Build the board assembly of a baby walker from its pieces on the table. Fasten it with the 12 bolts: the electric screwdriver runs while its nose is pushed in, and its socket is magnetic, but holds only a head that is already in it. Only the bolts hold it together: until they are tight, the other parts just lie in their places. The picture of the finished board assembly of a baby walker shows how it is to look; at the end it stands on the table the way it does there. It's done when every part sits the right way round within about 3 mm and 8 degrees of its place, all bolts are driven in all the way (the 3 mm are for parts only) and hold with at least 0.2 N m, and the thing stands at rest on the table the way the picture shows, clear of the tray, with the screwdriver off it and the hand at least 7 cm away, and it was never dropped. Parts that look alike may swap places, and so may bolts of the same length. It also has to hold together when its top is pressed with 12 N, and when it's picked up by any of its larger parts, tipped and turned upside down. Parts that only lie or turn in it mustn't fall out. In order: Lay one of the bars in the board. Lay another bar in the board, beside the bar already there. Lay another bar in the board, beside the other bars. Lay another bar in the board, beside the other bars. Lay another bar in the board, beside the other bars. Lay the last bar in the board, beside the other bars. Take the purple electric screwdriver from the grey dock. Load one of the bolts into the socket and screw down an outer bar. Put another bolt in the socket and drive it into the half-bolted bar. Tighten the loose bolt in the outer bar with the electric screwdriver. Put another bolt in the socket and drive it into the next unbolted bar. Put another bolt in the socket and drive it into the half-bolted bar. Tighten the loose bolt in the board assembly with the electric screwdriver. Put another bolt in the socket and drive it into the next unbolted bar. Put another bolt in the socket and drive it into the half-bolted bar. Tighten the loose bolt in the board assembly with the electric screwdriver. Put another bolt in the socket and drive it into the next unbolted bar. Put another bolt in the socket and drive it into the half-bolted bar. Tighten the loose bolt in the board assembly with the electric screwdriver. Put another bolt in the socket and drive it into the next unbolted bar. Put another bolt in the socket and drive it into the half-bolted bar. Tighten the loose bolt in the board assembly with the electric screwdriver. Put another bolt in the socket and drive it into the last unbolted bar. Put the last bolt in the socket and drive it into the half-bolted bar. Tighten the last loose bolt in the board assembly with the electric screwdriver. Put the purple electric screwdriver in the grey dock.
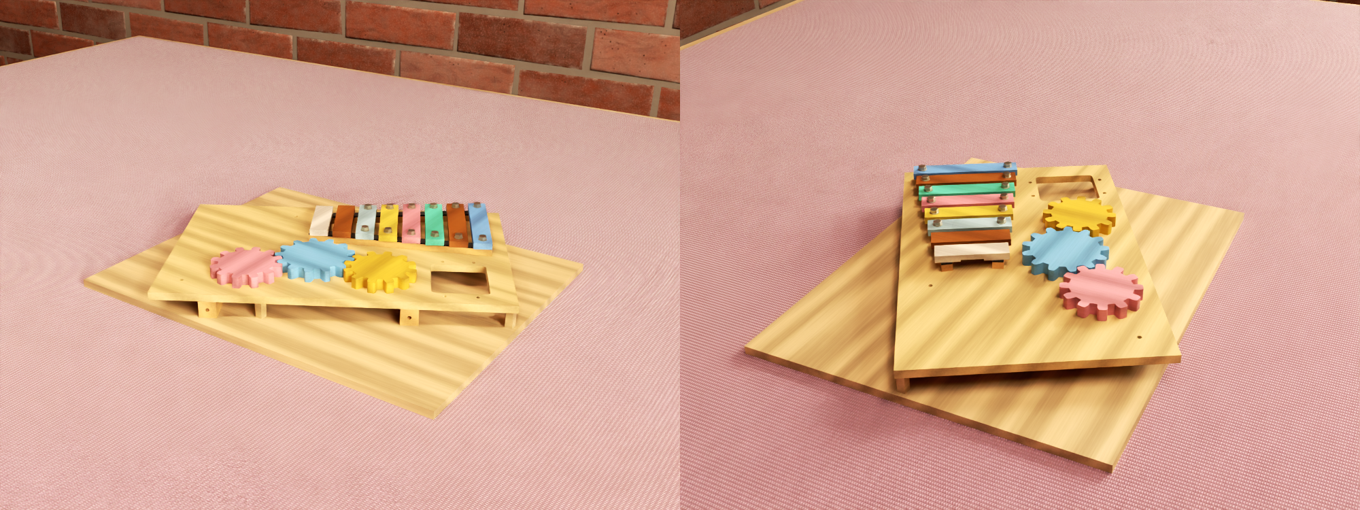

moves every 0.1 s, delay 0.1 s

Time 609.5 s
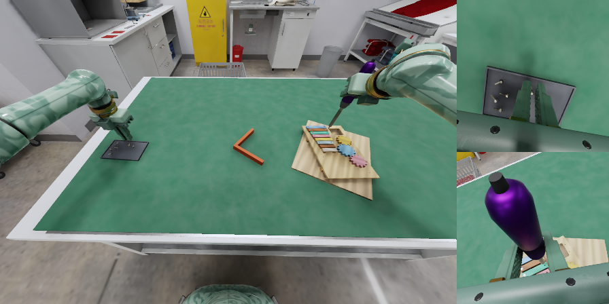C549 R601566367518563575597500476031e627549265 L401609357500600504600500494008e389549283 E500550

R500505497 L500511498
L500508499
R500499499
L499502499500500500497
R500499499
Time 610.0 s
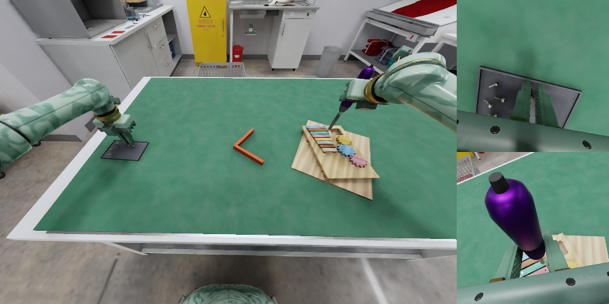C549 R601569367518563575597500476031e628550265 L401613357500600504600500495004e389550283 E500550

L500502499500500500497
hold
hold
hold
hold
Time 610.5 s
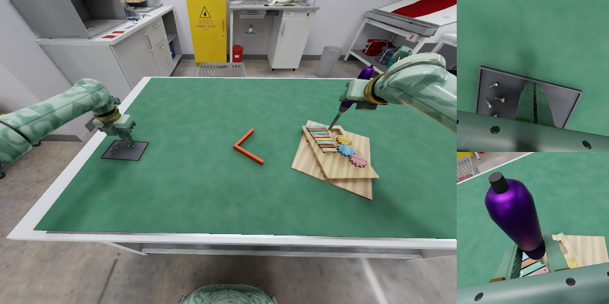C549 R601569367518563575597500476031e628550265 L401613356500600504600500496002e389550283 E500550

hold
hold
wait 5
R500500500
R500501500
R500501500
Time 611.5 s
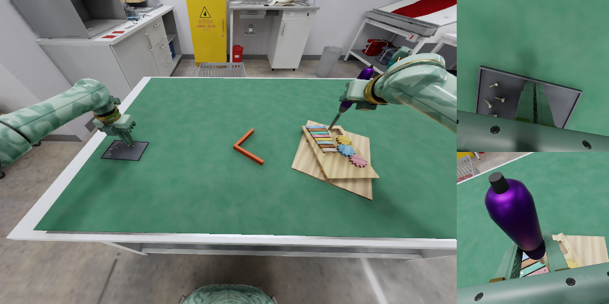C549 R601569367518563575597500476031e628550265 L401613356500600504600500496002e389550283 E500550

hold
R499499500
R498499500
R499499499
R500499498
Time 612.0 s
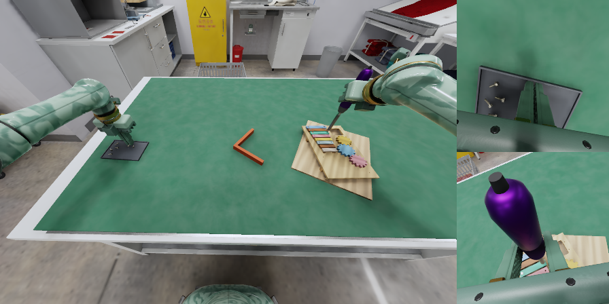C549 R601570367518563575597500476031e627550265 L401613356500600504600500496002e389550283 E500550

R501499498
R501499499
R500499501
R500499502
R499500500
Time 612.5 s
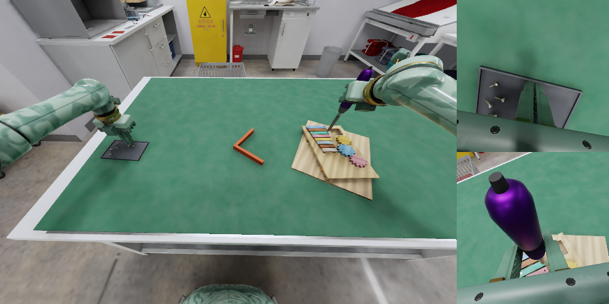C549 R602570367518563575597500476031e627550265 L401613356500600504600500496002e389550283 E500550

hold
hold
hold
R499498499
hold
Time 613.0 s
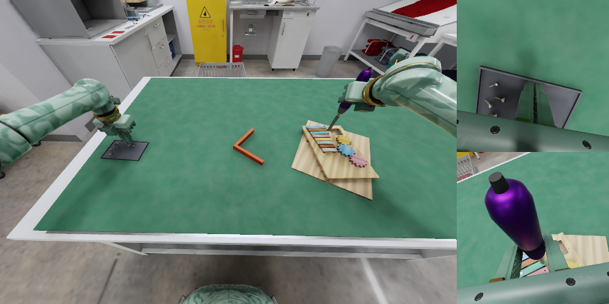C549 R601570367518563575597500476031e627550265 L401613356500600504600500496002e389550283 E500550

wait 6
L500501499
R500500500 L500492499
R500502499 L500480499
R500502498 L506469498499496500500
R500501496 L516465497498491500500
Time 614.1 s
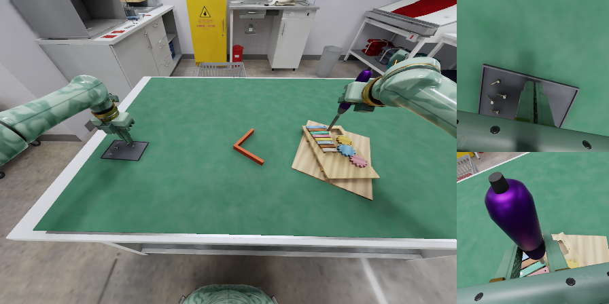C549 R601571367518563575597500476031e628550264 L401609356500600504600500496002e389549283 E500550

R500500498 L524471498498487500500
R501500500 L530480498497485499500
R500500501 L532486498497483499500
R498499500 L531489499497483499500
R498500499 L531490498497483499500
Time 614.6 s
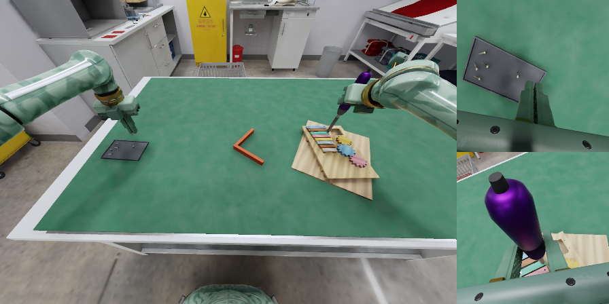C549 R601572367518563575597501476031e628551264 L414596355500600500598500521002e392542286 E500550

R499500497 L531491497497483499500
R501500497 L531492497497483499500
R502500499 L531492497497483498500
R502500500 L532493498498483498500
R500500501 L533495499498484498500
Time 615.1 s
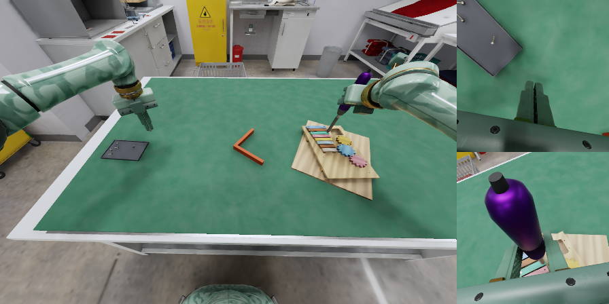C549 R601572367518563576597501476031e628551264 L433591354504600495584500554002e400536293 E500550

L533496498498484498500
R500500499 L532496497498483498500
L532495497498483497500
R500501499 L531495498498483497500
R500502499 L530496499498484497500
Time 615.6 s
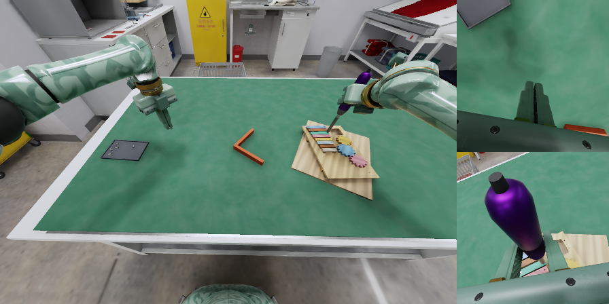C549 R601572367518563576597501476031e628551264 L449589353509599493565500576002e407534296 E500550

R500503499 L529496498499484498500
L525498498499487498500
R500502500 L519499498499490498500
L510500499
hold
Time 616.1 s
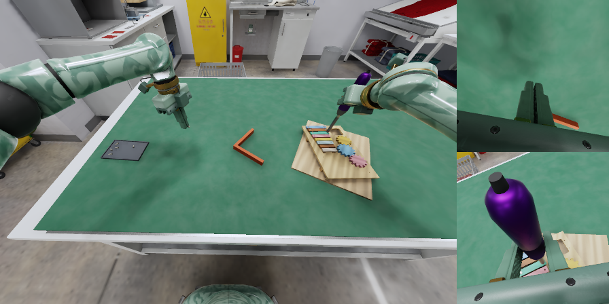C549 R601572367518562576597501476031e628551264 L464588353515599493542500591002e413533298 E500550

hold
R500503499
hold
L500499500500499500500
hold
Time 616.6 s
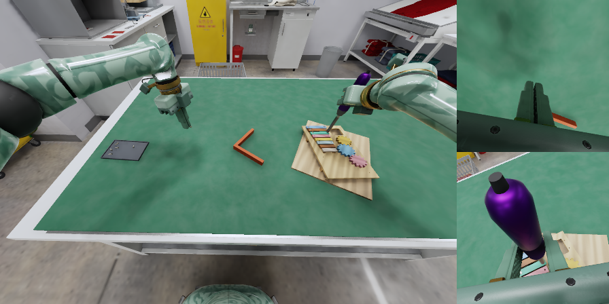C549 R601572367518562576597501476031e628551264 L464588353515599493542500591002e413533298 E500550

hold
hold
hold
R501503500
hold
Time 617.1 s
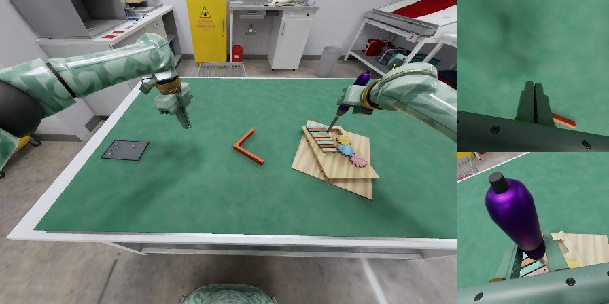C549 R601572367518562576597501476031e628551264 L464588353515599493541500591002e413532298 E500550

hold
R500503500
hold
R500503500
hold
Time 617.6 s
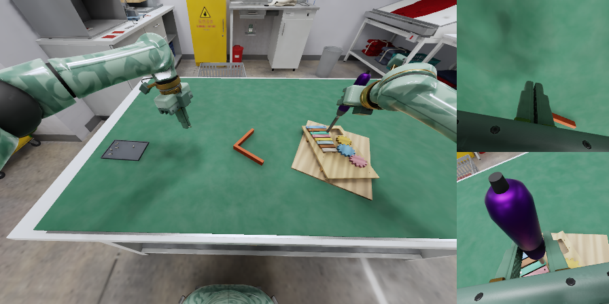C549 R601573367518562576597501476031e628551264 L464587353515599493541500591002e413532298 E500550

hold
hold
hold
hold
hold
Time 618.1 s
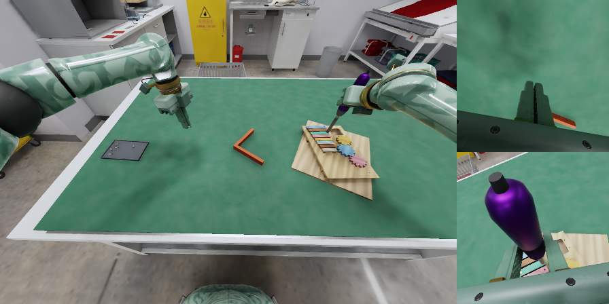C549 R601573367518563576597501476031e628551264 L464587353515599493541500591002e413532298 E500550

hold
hold
hold
hold
hold
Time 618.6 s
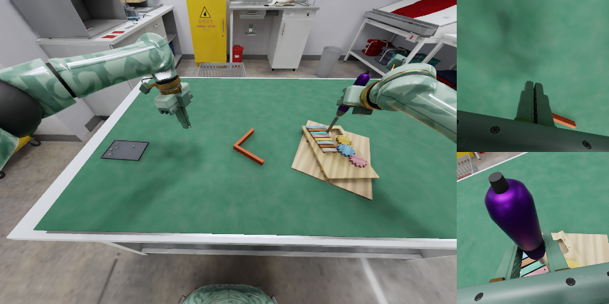C549 R601573367518563576597501476031e628551264 L464587353515599493541500591002e413532298 E500550

R500502499
R500503499
hold
hold
hold
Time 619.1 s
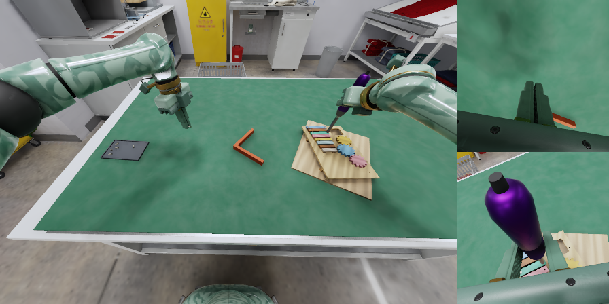C549 R601573367518562576597501476031e628551264 L464587353515599493541500591002e413532298 E500550

hold
hold
hold
hold
hold
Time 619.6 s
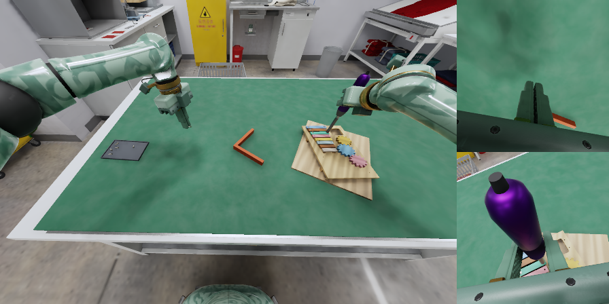C549 R601573367518562576597501476031e628551264 L464587353515599493541500591002e413532298 E500550

R500503500
hold
hold
hold
hold
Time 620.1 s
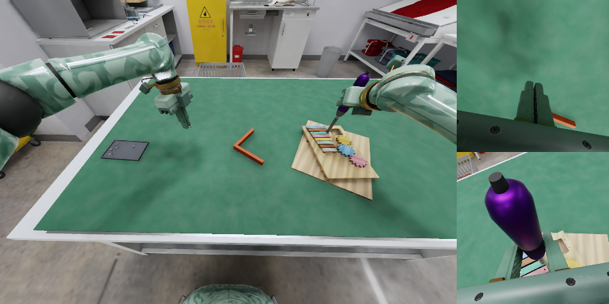C549 R601573367518562576597501476031e628551264 L464587353515599493541500591002e413532298 E500550

hold
R500503500
hold
hold
R500503500
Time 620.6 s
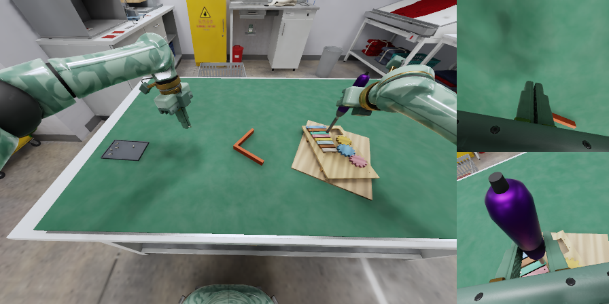C549 R601573367518563576597500476031e628551264 L464587353515599493541500591002e413532298 E500550

hold
hold
R500504500
hold
hold
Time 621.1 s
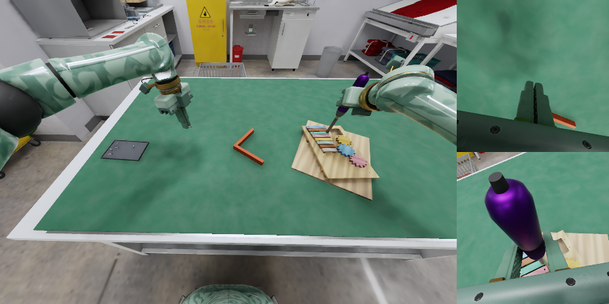C549 R601574367518562576597500476031e628551264 L464587353515599493541500591002e413532298 E500550

hold
hold
hold
hold
hold
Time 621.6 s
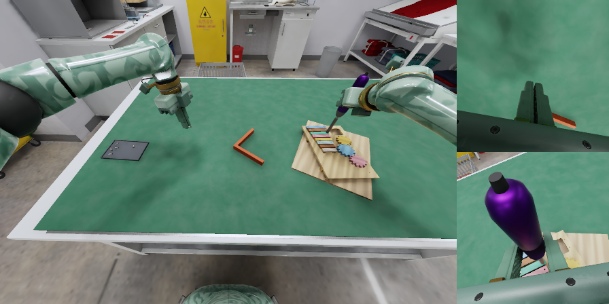C549 R601574367519562576597500476031e628551264 L464587353515599493541500591002e413532298 E500550

hold
hold
hold
hold
hold
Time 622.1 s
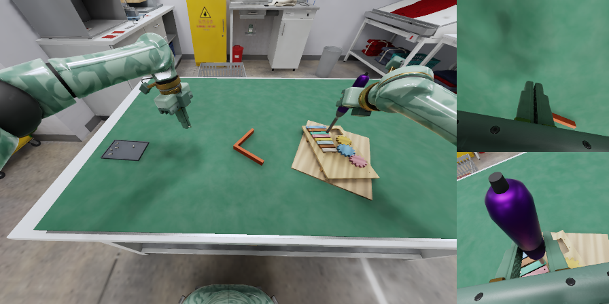C549 R601574367519562576597500476031e628551264 L464587353515599493541500591002e413532298 E500550

hold
hold
hold
R500501500499498500500
R500498501499496500500
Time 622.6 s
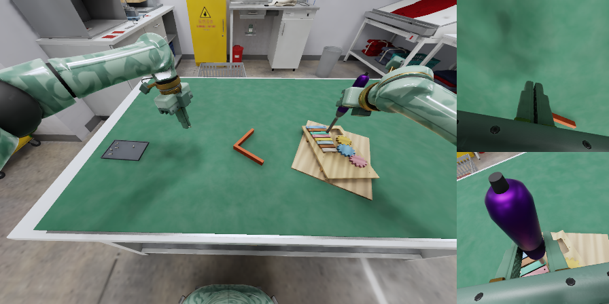C549 R601574367519562576597500476031e628551264 L464587353515599493541500591002e413532298 E500550

R500489501
R500479501500499500500
R500479500
hold
hold
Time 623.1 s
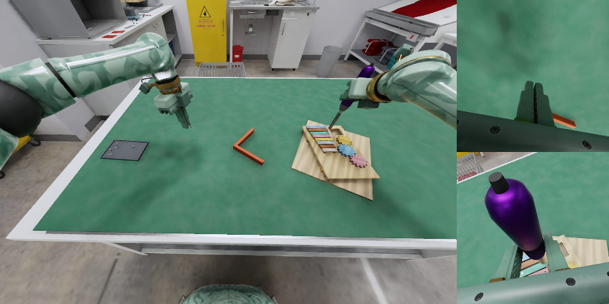C549 R601568367516563576598500480031e628549264 L464587353515599493541500591002e413532298 E500550

hold
L500500499
hold
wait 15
R497498499
R488499498501501500500
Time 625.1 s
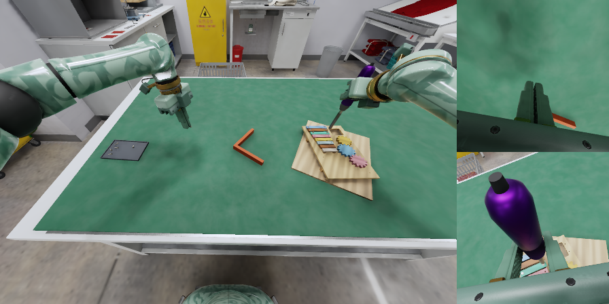C549 R601568367516563576598500480031e628549264 L464588353515599493541500591002e413532298 E500550

R478500497501502500500
R472501498500502500500
R472501499500502500500
R479504499
R488506498500501500500
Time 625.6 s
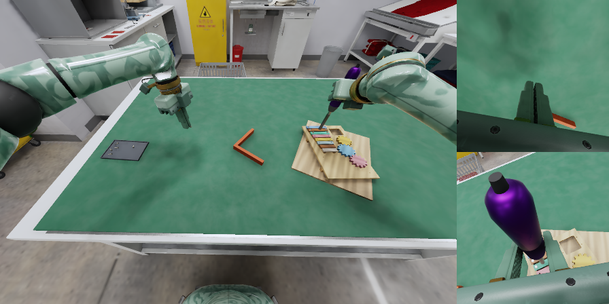C549 R589569367518563576597500477031e623552271 L464588353515599493541500591002e413532298 E500550

R495504498
hold
hold
hold
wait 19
R499500499
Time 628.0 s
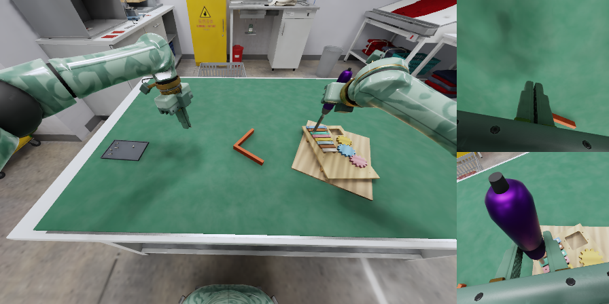C549 R587571366519563575597500476031e622552271 L464588353515599493541500591002e413532298 E500550

R499502499
R499501498
hold
R500499500
R500499501
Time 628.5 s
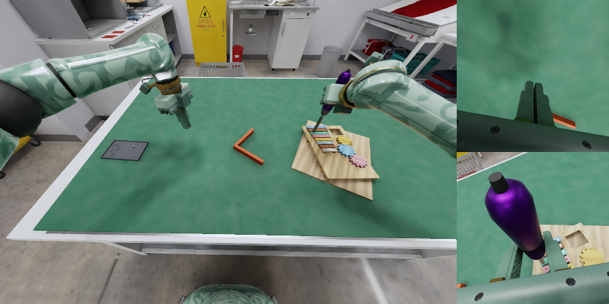C549 R587572366518563575597500476031e622553271 L464588353515599493541500591002e413532298 E500550

R499499501
R498499500
R498499498
R499499496
R501499497
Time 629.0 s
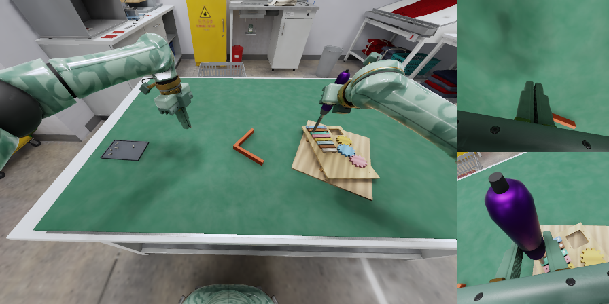C549 R586572366519563575597500476031e622553272 L464588353515599493541500591002e413532298 E500550

R502499499
R501499501
R500498501
R499498499
R499499498
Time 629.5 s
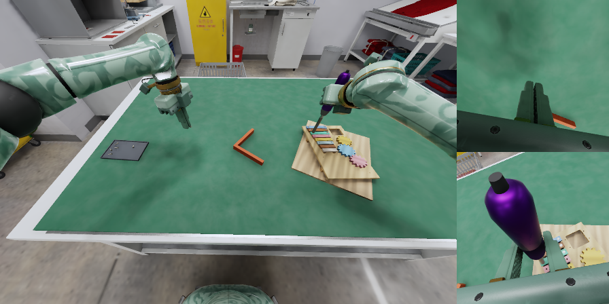C549 R586572367518564575597500476031e622553271 L464588353515599493541500591002e413532298 E500550

hold
R500501498
R500503499
R499505499
hold
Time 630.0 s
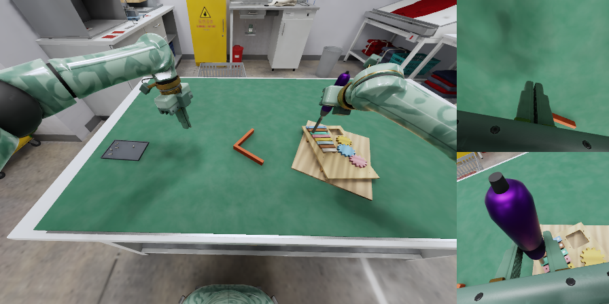C549 R586573366519562576597500476031e623553271 L464588353515599493541500591002e413533298 E500550

R500503500
hold
hold
hold
R500503499
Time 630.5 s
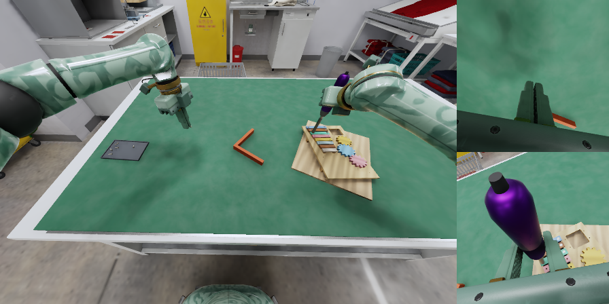C549 R586573366519562576597500476031e623553271 L464588353515599493541500591002e413533298 E500550

hold
hold
R500503500
hold
hold
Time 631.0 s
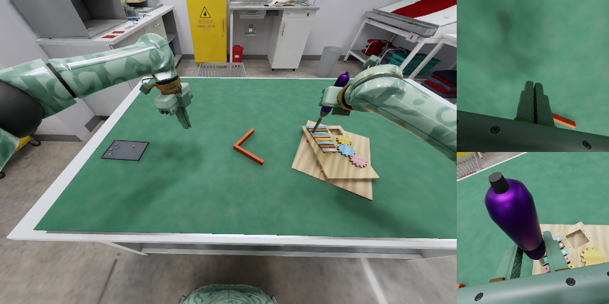C549 R586573366519562576597500476031e623553271 L464588353515599493541500591002e413533298 E500550

hold
hold
hold
hold
R500503499
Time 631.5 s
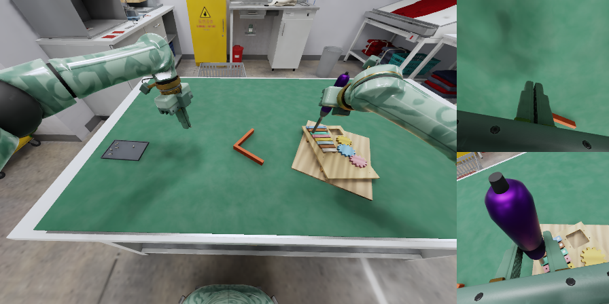C549 R586573366519562576597500476031e623553271 L464588353515599493541500591002e413532298 E500550

hold
hold
hold
hold
R500504499
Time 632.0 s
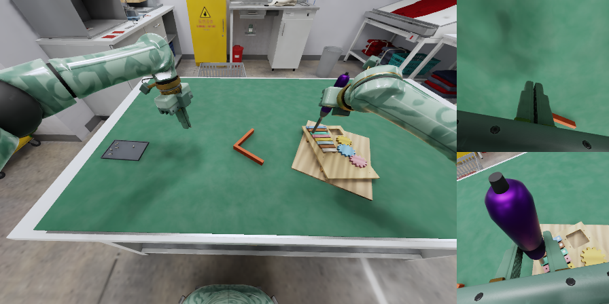C549 R586573366519562576597500476031e623554271 L464588353515599493541500591002e413532298 E500550

hold
hold
hold
hold
R501502500
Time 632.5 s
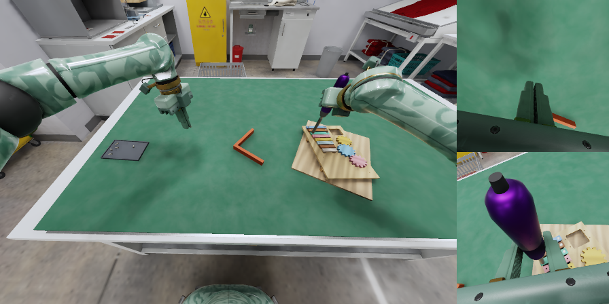C549 R586574366519562576597500476031e623554271 L464588353515599493541500591002e413532298 E500550

R501503499
R500503499
hold
R500504500
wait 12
R500501500499498500500
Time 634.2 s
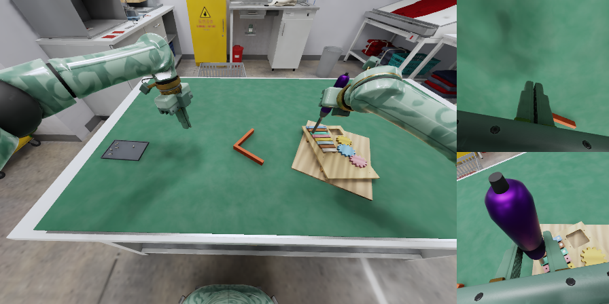C549 R586574366519562576597500476031e623554271 L464588353515599493541500591002e413532298 E500550

R500497501499496500500
R500489502
R500482502500499500500
R499483500
hold
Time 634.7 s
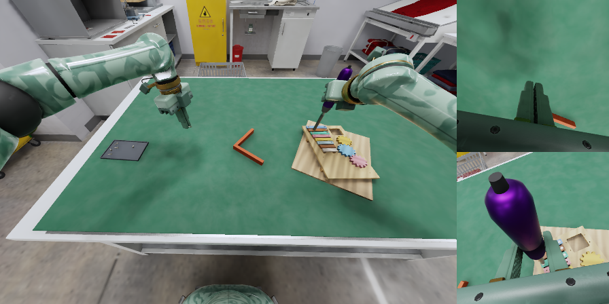C549 R586568367516563576598500480031e623551271 L464587353515599493541500591002e413532298 E500550

hold
hold
hold
hold
hold
hold
hold
hold
hold
hold
hold
hold
hold
hold
hold
R500498499
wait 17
R499498499
R495491497500501502500
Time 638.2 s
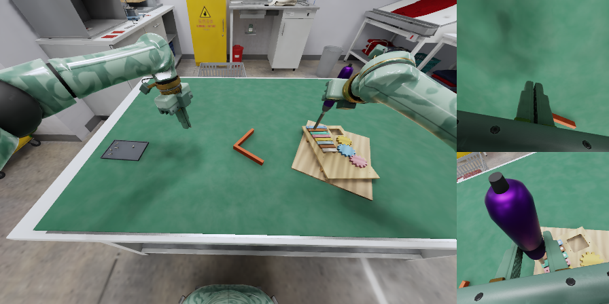C549 R586568367516563576598500480031e623551271 L464588353515599493541500591002e413532298 E500550

R488484493499503504500
R474486487496507509500
R461494483494511515500e485492519
R454499482493512518500
R452500481494513519500
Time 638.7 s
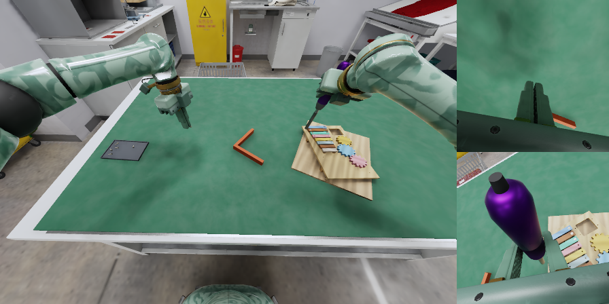C549 R573565361513571570593516467031e617548279 L464588353515599493541500591002e413533298 E500550

R452501479495513519500
R451501477497513519500
R452501478499513520500
R452500480500513520500
R452501482501512520500
